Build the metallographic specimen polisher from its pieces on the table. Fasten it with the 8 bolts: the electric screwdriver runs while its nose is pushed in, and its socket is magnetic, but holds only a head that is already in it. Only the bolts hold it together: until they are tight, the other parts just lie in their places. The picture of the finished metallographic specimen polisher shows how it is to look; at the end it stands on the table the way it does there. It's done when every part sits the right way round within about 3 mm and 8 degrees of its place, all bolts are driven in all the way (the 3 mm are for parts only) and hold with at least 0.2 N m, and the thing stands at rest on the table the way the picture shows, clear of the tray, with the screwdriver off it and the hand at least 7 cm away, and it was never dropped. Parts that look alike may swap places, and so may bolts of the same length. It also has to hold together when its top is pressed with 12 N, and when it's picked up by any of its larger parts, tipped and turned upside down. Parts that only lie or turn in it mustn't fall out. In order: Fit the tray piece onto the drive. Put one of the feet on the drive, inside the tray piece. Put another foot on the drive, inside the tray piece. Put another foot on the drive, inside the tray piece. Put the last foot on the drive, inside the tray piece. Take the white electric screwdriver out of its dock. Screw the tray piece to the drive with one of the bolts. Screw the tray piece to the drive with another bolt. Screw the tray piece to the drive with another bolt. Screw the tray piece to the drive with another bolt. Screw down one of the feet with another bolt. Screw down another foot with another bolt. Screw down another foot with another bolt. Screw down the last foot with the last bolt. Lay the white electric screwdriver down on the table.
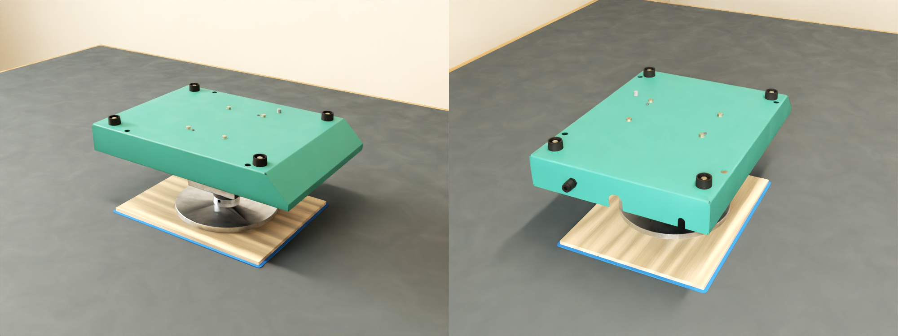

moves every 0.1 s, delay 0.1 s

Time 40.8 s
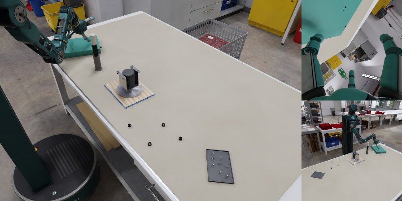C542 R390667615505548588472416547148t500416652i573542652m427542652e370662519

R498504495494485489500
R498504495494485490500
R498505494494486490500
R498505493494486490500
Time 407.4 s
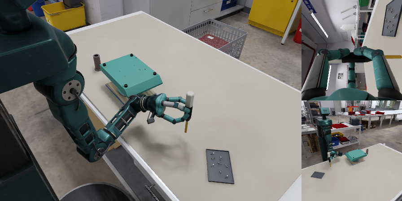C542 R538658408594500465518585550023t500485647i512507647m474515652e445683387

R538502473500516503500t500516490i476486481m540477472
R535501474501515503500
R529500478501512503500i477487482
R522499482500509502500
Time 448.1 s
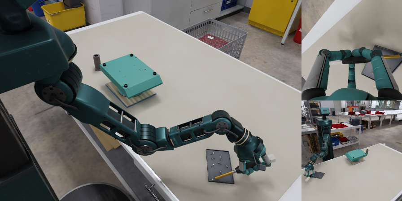C542 R593686366536593488415538537017t500491644i508505645m473516653e495662378

R498502500
R497501500
R497499501
R497499501
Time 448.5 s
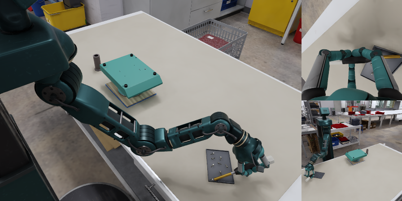C542 R592688365536592488415538537017t500491644i508505645m473516653e494663378

R497499501
R497499501
hold
R498499500
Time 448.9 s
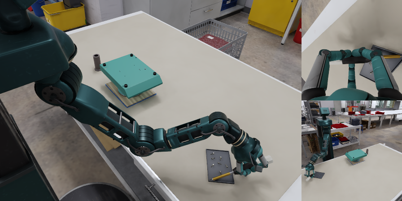C542 R591688366536592488415538537017t500491644i508505645m472516653e493663378

R498499500
hold
R498499500
hold
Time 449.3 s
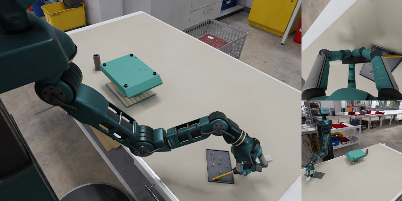C542 R591687366536592488415538537017t500491644i508505645m472516653e493663378

R500497500
R502496501
R507493502
R511491502
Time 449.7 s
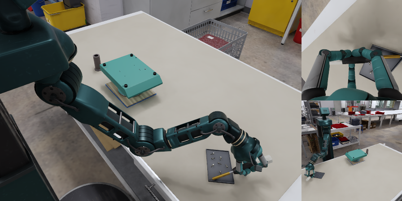C542 R591687366536593488415538537017t500491644i508505645m472516653e493663378

R508493502
R503496501
hold
hold
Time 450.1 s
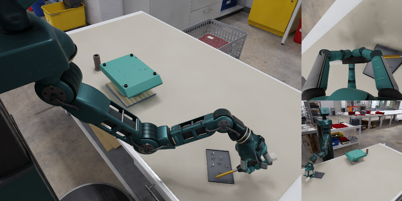C542 R594685367536593488415538537017t500491644i508505645m472516653e496660379

hold
hold
hold
hold
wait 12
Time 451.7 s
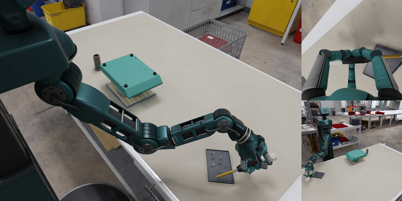C542 R594685366536593488415538537017t500491644i508505645m472516653e496660379

hold
hold
hold
hold
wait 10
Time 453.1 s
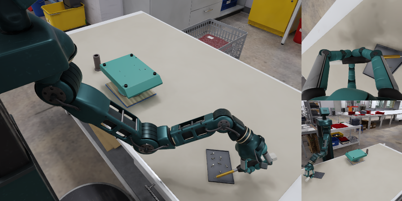C542 R594685366536593488415538537017t500491644i508505645m472516653e496660379

hold
hold
hold
hold
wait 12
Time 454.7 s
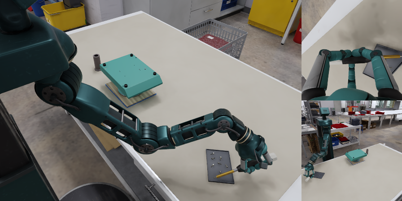C542 R594685366536593488415538537017t500491644i508505645m472516653e496660379

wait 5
R500497500
R500494500
R500490503
R499487507501499499500
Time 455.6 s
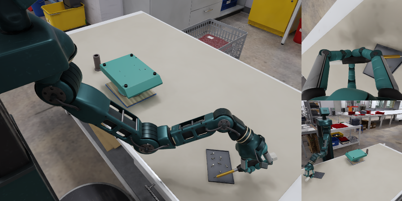C542 R594684366536593488415538537017t500491644i508505645m472516653e497660379

R496484514502498497500
R492482521503497495500
R487482529504497494500
R482484534505496493500
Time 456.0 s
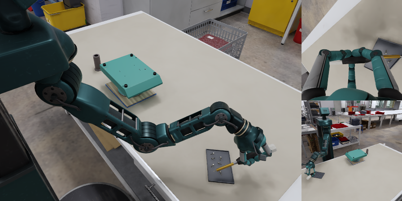C542 R593678372540591491416541536017t500491643i508505645m472516653e495661381

R478486538505495492500
R476486539506494491500
R475484540506493491500
R475483540506493492500
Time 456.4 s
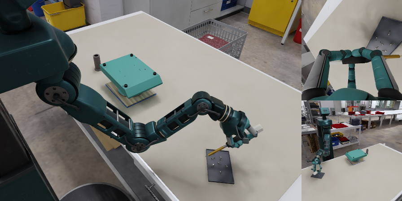C542 R584671388552586501419548533017t500491643i508505645m472516653e487668385

R474484539507494492500
R474485538507494492500
R474484538507493491500
R474483537506492491500t500509495
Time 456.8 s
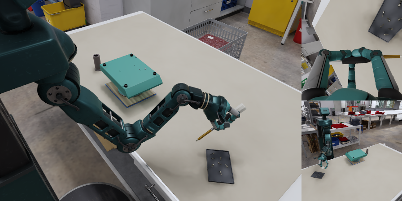C542 R573664406561578515423556530017t500491643i508505645m472516653e477673389

R474483537506492492500
R474483537507492492500
R473483537507492493500
R472483536507492493500
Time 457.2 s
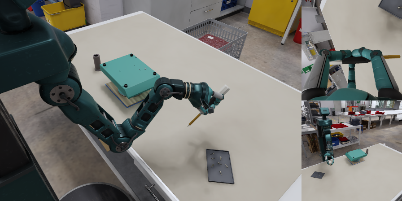C542 R562657423568567529427563527017t500491644i508505645m472516653e468677392

R471482536507492492500
R471482535507491492500
R471482535507491493500
R472482535506491493500
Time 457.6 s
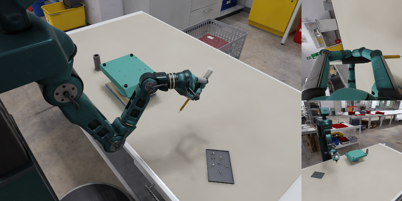C542 R550649439571555544432569525017t500491644i508505645m472516653e461679394

R471481535506491493500
R471482533507490493500
R470482532507490493500
R469483532507490493500i481489485
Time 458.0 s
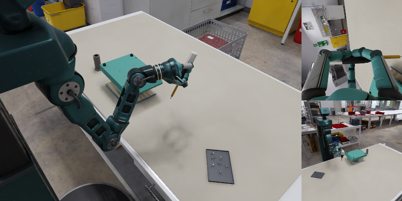C542 R537641455569543558436573523017t500491643i508505644m472516653e456680396

R468482532506490493500
R467481532506490493500
R467483532506489493500
R467486532506489493500
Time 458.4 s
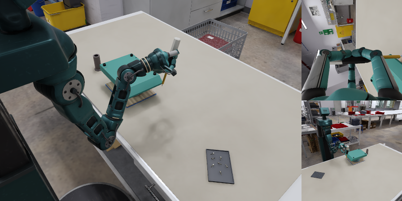C542 R523633469564529571441578521017t500491643i508505644m472516653e451681398

R466489531506489494500
R464490530505488494500
R463492530505488494500
R464494529505488494500
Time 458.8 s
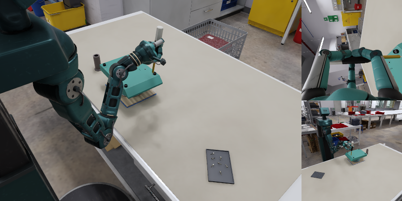C542 R508627483553517583446582518017t500491643i508505644m472516653e448681399

R468498526504490494500i482490486
R473501522503491495500
R480505516502493497500
R487509510502495498500
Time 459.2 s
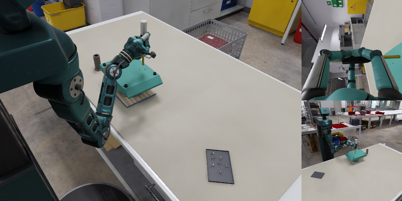C542 R493626495541508591451586515016t500491643i508504644m472516653e444681400

R493511505501497499500
R497511502t500508495m541476472
R499508501
R500505500
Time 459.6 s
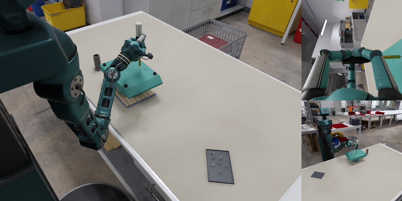C542 R489630498537506593452587513016t500491643i508504644m472516653e443682397

hold
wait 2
R500499500
hold
hold
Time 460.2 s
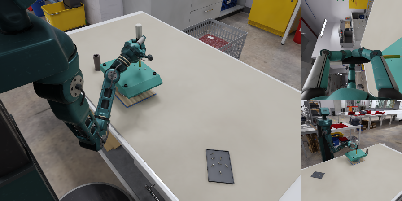C542 R489632498537506593452586513016t500492643i508504644m472516653e443682396

hold
hold
hold
hold
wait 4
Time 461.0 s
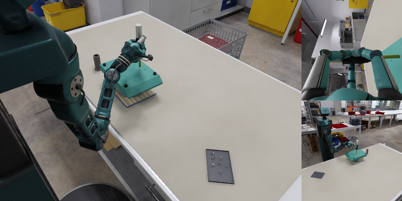C542 R489632498537506593452586513016t500492643i508504644m472516653e443682396

hold
hold
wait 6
R500501500
R501503500
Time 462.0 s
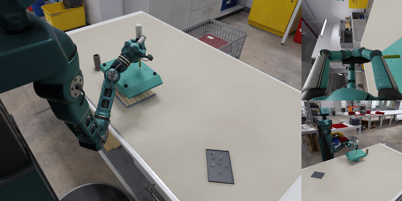C542 R489632498537506593452586513016t500492643i508504644m472516653e443682396

R501503499
R500502499
R499501499
R499501500
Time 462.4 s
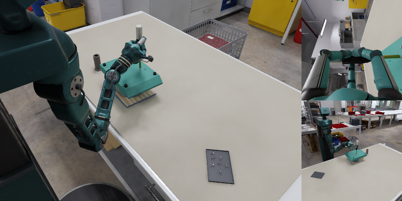C542 R489633498537506593452586513016t500492643i508504644m472516653e443682396

R500501500
R500501500
R500502499
R500502499
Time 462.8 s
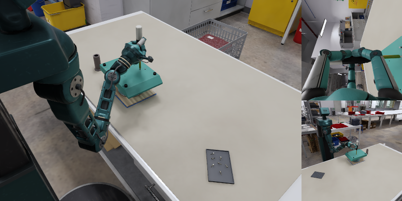C542 R489634498537506593452586513016t500492643i508504644m472516653e442682395

R500502499
R500501499
R500502499m541476471
R500502499
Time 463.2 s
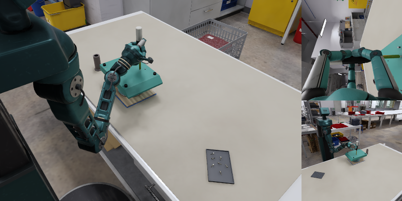C542 R489635498537506593452586513016t500492643i508504644m472516653e442683394

hold
R500501500
hold
hold
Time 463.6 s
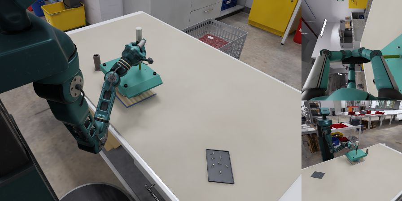C542 R489635498537506593452586514016t500492643i508504644m472516653e442683394

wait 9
R500502500
R500503500
R500504500
R501505501
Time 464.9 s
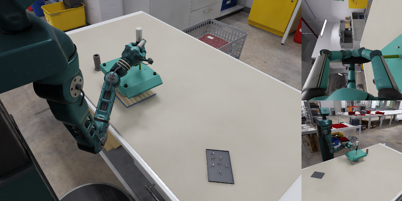C542 R489636498537506593452586514016t500492643i507504644m472516653e442683394

R501505501
R500505501
R500505500
hold
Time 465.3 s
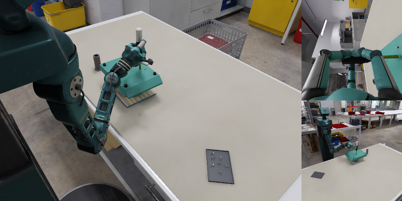C542 R489636498537505593451586514016t500492643i507504644m472516653e442683393

hold
hold
hold
hold
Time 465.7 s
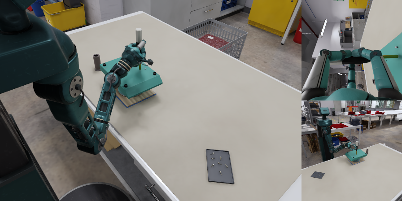C542 R489636498537505593451586514016t500492643i507504644m472516653e442683393

hold
hold
R501505501
hold
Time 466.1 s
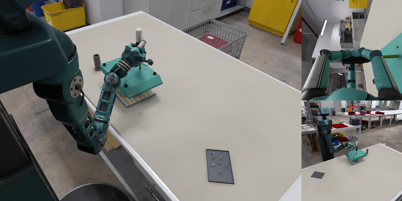C542 R489637498537505593451586514016t500492643i507504644m472516653e442683393

hold
hold
R500505501
hold
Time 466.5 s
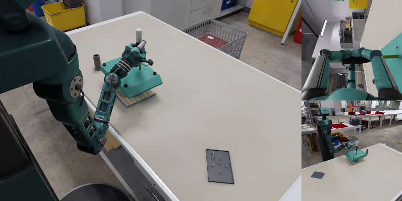C542 R489637498537505593451586514016t500492643i507504644m472516653e442683393

hold
R501505502
hold
hold
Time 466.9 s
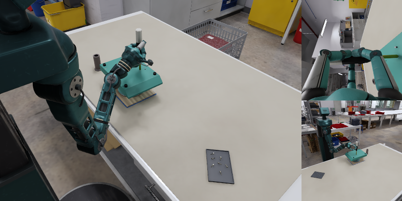C542 R489637498537505593451586514016t500492643i507504644m472516653e442683393

hold
hold
hold
hold
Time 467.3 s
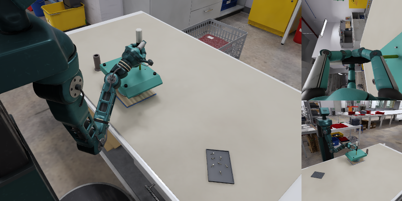C542 R489637498537505593451586514016t500492643i507504644m472516653e442683393

hold
hold
hold
hold
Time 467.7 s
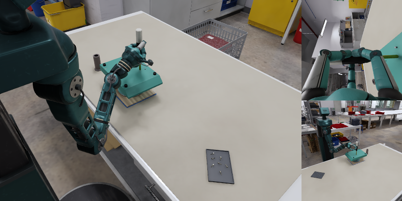C542 R489637498537505593451586514016t500492643i507504644m472516653e442683393

hold
hold
hold
R501505501
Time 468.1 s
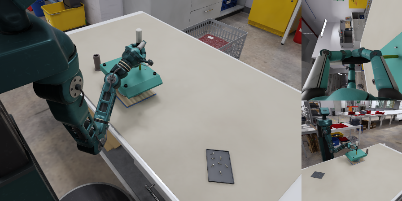C542 R489637498537505593451586514016t500492643i507504644m472516653e442683393

hold
hold
hold
R500505501
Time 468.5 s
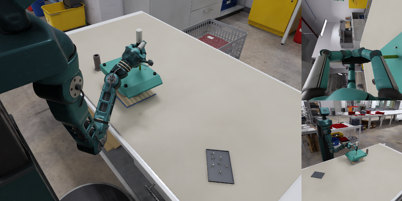C542 R489637498537505593451586514016t500492643i507504644m472516653e442683393

hold
hold
hold
hold
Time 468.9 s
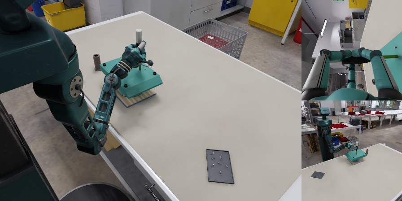C542 R489638498537505593451586514016t500492643i507504644m472516653e442683393

hold
hold
Rm541476472
hold
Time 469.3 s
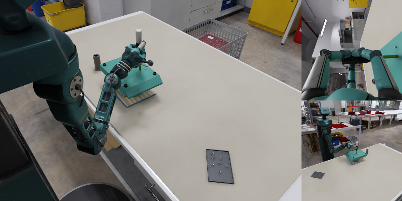C542 R489638498536505593451586514017t500491644i507504645m472516652e442683393

Ri482490485m542476471
hold
R500505502
hold
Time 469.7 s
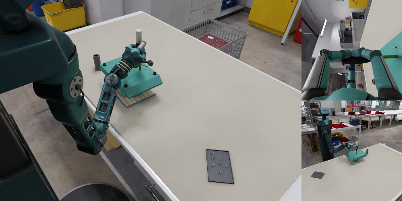C542 R489638498537505593451586514016t500491643i507504645m472516652e442683393

hold
R501504501
hold
hold
hold
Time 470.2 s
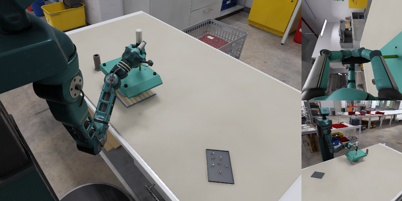C542 R489638498537505593451586514016t500492643i507504644m472516652e442683393

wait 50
R500501501
R501497501
R502491501
R505486499499501499500
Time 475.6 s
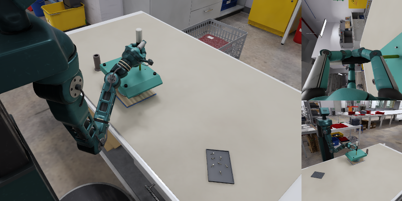C542 R490637498537506593451586514016t500492643i507504644m472516652e442683393

R510480496500504498500
R516480492499506497500
R524484489497509496500
R531489487496512495500
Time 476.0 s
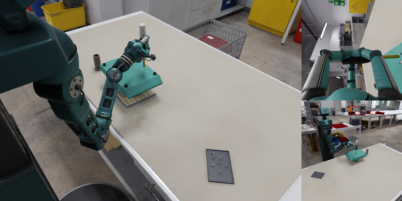C542 R495630496543507590455588515016t500492643i507504644m472516652e444682397

R538495484495514494500
R542500481494516494500
R542505478493517495500
R540509476491517496500
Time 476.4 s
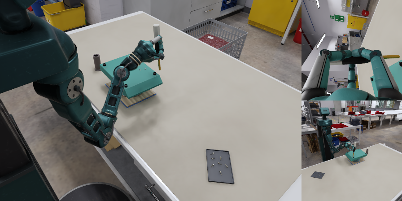C542 R513629488563510577466593516016t500492643i507504644m472516652e447681400

R537514474490516497500
R536518472490516498500
R535520471490515498500
R534519471490515499500
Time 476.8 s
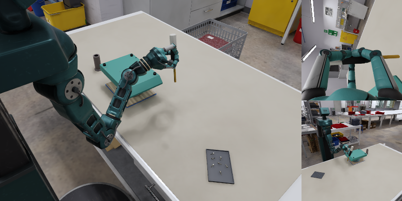C542 R530636476580517558474596509016t500492643i507504644m472516653e450681399

R533520470489515500500
R532522469489514500500
R531523469488514500500
R530523468488514500500
